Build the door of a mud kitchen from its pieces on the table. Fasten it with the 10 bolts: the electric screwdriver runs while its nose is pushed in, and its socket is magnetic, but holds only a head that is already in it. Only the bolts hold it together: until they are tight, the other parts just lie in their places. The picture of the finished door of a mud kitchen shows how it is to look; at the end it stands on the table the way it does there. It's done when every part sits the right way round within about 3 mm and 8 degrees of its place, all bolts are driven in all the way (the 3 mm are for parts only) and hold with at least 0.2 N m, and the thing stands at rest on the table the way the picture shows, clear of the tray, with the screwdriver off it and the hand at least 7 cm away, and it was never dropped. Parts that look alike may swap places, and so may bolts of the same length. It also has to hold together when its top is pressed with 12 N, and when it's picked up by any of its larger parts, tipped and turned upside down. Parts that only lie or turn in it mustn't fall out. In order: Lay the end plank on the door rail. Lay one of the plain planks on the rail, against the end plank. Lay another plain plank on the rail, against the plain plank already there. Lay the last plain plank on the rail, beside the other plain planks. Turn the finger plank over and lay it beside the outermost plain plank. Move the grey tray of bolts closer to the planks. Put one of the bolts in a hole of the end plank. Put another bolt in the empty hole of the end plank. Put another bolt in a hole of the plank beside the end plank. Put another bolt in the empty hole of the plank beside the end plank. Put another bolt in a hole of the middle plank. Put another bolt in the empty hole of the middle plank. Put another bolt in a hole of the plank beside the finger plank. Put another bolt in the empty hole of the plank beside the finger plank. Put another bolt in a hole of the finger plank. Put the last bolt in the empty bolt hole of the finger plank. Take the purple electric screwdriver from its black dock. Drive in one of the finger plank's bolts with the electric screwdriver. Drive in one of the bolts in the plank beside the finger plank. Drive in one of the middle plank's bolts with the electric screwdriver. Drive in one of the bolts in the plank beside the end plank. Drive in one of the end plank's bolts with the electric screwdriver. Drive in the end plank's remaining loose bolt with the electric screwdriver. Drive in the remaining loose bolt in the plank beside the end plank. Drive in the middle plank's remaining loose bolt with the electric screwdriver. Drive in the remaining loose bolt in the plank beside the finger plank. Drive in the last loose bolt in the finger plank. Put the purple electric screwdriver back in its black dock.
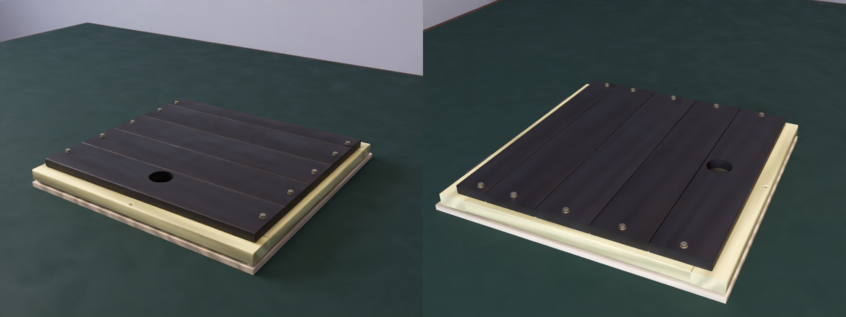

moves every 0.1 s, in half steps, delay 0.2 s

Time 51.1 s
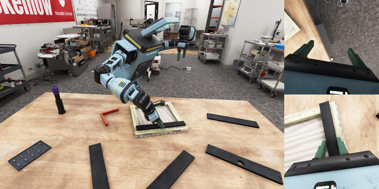C528 R529643418557582508515499401035e439579460 L580578548500600500557500582110e613551612

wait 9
R500502500
R500504500
R499504498
R499504496500498500500
hold
R499504496
R499504496
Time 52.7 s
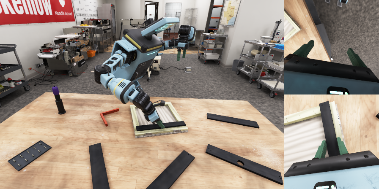C528 R529643418557582509516500401035e440580460 L580578548500600500557500582110e613551612

R498504494
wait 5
R500502500
hold
hold
hold
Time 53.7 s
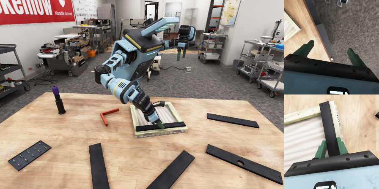C528 R529643417557582509516499401035e440580460 L580578548500600500557500582110e613551612

Re496528505
hold
hold
R502500499
R504500499
hold
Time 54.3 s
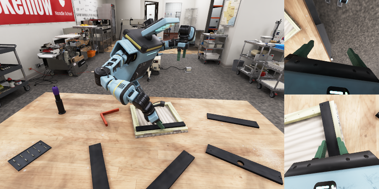C528 R529643417557582509516500401035e439583460 L580578548500600500557500582110e613551612

R504502499
hold
R503504498
hold
R506502498
R506502501
hold
R504504502
R503504500
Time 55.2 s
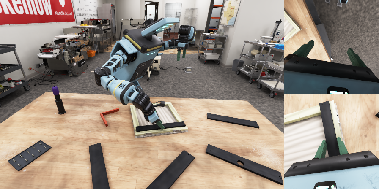C528 R529643417556582509516500401035e440583460 L580578548500600500557500582110e613551612

hold
R502502499
hold
R504504499
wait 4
Re500530507
hold
hold
hold
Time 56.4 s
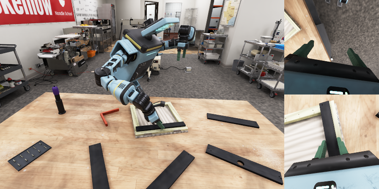C528 R529643417556582509516500401035e440585461 L580578548500600500557500582110e613551612

hold
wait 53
R503504500500500500515
hold
hold
hold
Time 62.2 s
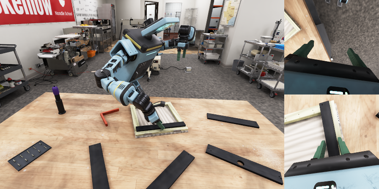C528 R529644417556582509516500401047e440587461 L580578548500600500557500582110e613551612

R500498500
R500494500
R500486500
R500474500
R498462497500502500500
R488452491498506501500
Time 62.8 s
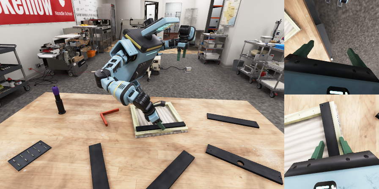C528 R529642417556582509516500401050e440587461 L580578548500600500557500582110e613551612

R478448484500512503500
R465452474501518504500
R451460465499522506511
R437472457499528506500
R429482453499534506528
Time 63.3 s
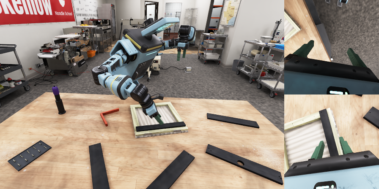C528 R525630414555583504507500400050e436581461 L580578548500600500557500582110e613551612

R427490450499538506500
R427494447496538505500
R425496444495538504500
R423498445496538501500
R423500445496538498500
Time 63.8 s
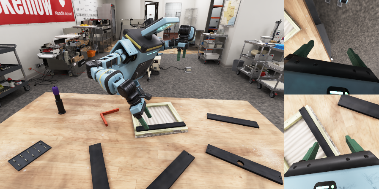C528 R506625401550586486476498403087e427573465 L580578548500600500557500582110e613551612

R423502445496538498500
R423504445493538498500
R423508445492538496500
R425510447492536493500
R425512447492536493500
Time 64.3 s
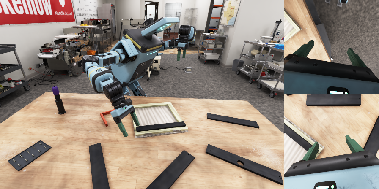C528 R486626386542584466443494418087e421566468 L580578548500600500557500582110e613551612

R423514445491536492500
R423516445492536489500
R427516447490534487500
R434518452489530488500
R444516462491526492500
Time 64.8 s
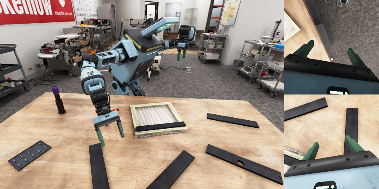C528 R465629371533578447419495442087e419565469 L580578548500600500557500582110e613551612

R454514472494520492500
R467510480495514494500
R479506486496508495500
R491504494499504498500
hold
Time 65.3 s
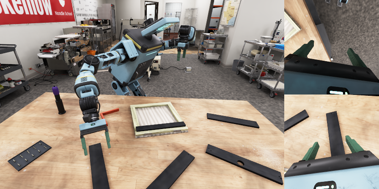C528 R451633361527571435408500461087e421568468 L580578548500600500557500582110e613551612

hold
hold
hold
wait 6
R499506498
R499514498500500500503
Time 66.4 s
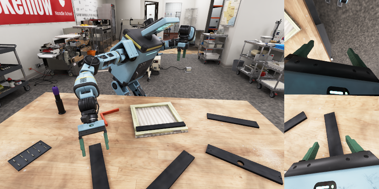C528 R450633360526571434407500463087e421568468 L580578548500600500557500582110e613551612

R499524498
R498532497500500500490
R498542497
R496546498
R497540500
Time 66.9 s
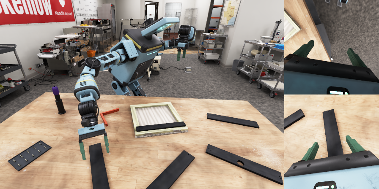C528 R449639360527571434407501463082e422571467 L580578548500600500557500582110e613551612

R497532500
R500524500
R500514500
R500506500
R500502500
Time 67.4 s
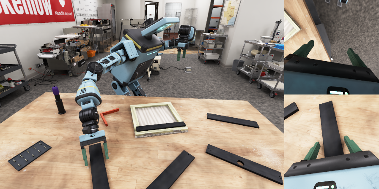C528 R449648360527571434407500463080e425578466 L580578548500600500557500582110e613551612

hold
hold
hold
R500500500500500500460
hold
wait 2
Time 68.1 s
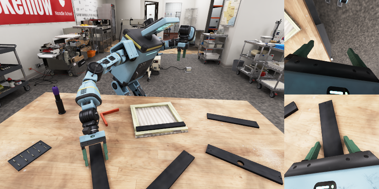C528 R449649360526571434407500463069e426578466 L580578548500600500557500582110e613551612

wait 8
R500498500
R500494500
R500486500
R500472500
R502460503500498500500
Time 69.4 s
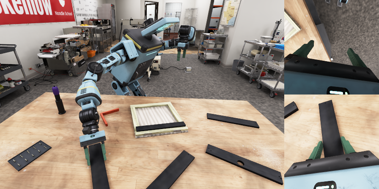C528 R449648360526571434407500463059e426578466 L580578548500600500557500582110e613551612

R510450510500494500500
R520446517500490500500
R532446529499484498500
R543454540499476498500e472462519
R554464552500470500500
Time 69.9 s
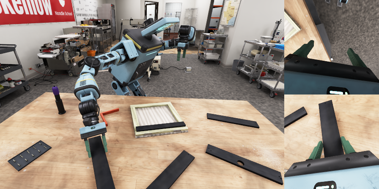C528 R452636362530571436409500458059e422570467 L580578548500600500557500582110e613551612

R563472560500466500500
R567480565500464500500
R569486568500462500500
R570490570500460500500
R569492568502462499500
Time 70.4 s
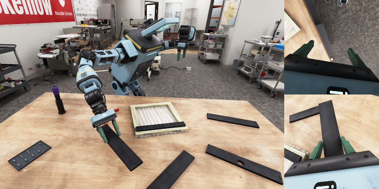C528 R468628378547571447426500433059e415560472 L580578548500600500557500582110e613551612

R569494571502462499500
R567494569499462498500
R567496569499462498500
R569500571502462499500
R567502572500462500500
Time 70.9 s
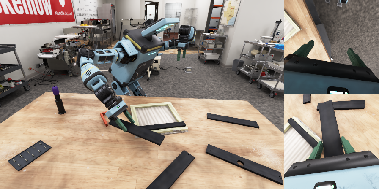C528 R486626397563570467454499411059e412559475 L580578548500600500557500582110e613551612

R566504571500462500500
R565508569500462500500
R563510567502462499500
R562512569502464499500
R557514565500468500500
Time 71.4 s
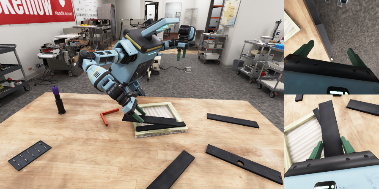C528 R504628416570571491488500401059e414561473 L580578548500600500557500582110e613551612

R548512554500472500500
R535510539500478500500
R523508528499486498500
R514504519502492499500
R506500508502496499500
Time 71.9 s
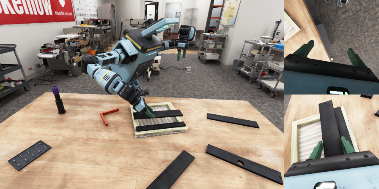C528 R516631430570571510514500401059e419567469 L580578548500600500557500582110e613551612

hold
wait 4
R500500500
R500506500
R500514500
R499522498
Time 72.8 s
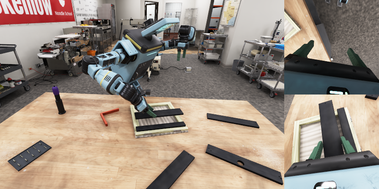C528 R518632432570570512517500401059e420568468 L580578548500600500557500582110e613551612

R499526498
R499528498
R500526497
R500518497
R500510500
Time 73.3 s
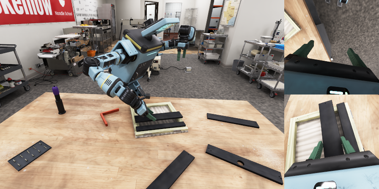C528 R518638431570570512517500401059e421570467 L580578548500600500557500582110e613551612

R500504500500498500500
hold
R500498500500500500500
hold
hold
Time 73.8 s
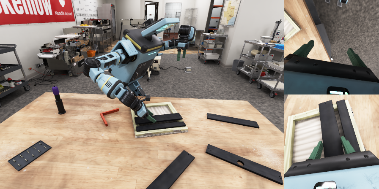C528 R518640431570571513518500402059e422571467 L580578548500600500557500582110e613551612

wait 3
R500502500
R500504500497500500500
R501506502496500498500
R498504501496500498500
R498504501496500501500
R500506500496500501500
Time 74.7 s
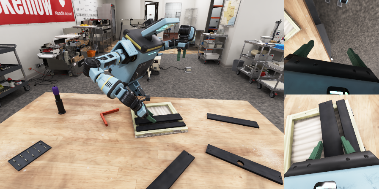C528 R518641431570571511517499402059e422571467 L580578548500600500557500582110e613551612

R501506502
R500506500499500498500
R500506500
R500506500
R500500500
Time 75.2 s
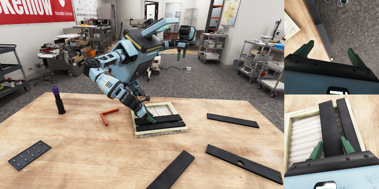C528 R518643431570571509517496402059e422571467 L580578548500600500557500582110e613551612

hold
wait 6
R500500500500500500514
R500500503500500500507
hold
hold
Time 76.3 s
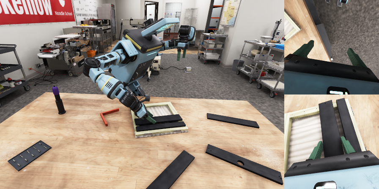C528 R518643431570570509517496402059e422571467 L580578548500600500557500582110e613551612

R498500501500500500504
R500496500496500501500
R500494500489500498503
R500492497483500498500
R499492496480500497500
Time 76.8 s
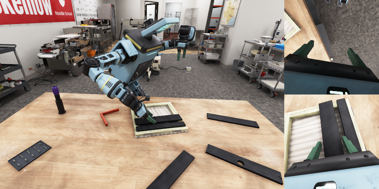C528 R518642432570571508517493402071e422571467 L580578548500600500557500582110e613551612

R501494494486500498500
R502498493494500499500
R503500490
R503500488
R502500486
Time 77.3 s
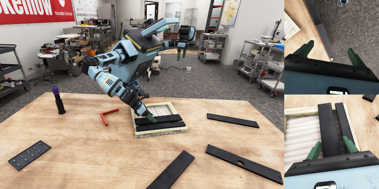C528 R518641430572570500517482403071e420569468 L580578548500600500557500582110e613551612

R502500486
R502500489
R502500489
R501500492
hold
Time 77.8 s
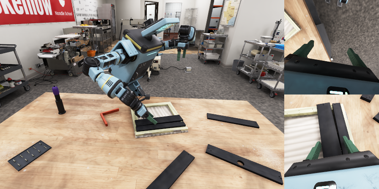C528 R518641427572570500517482403071e421570467 L580578548500600500557500582110e613551612

R500500497
hold
R500500503
R499500506
R499500506
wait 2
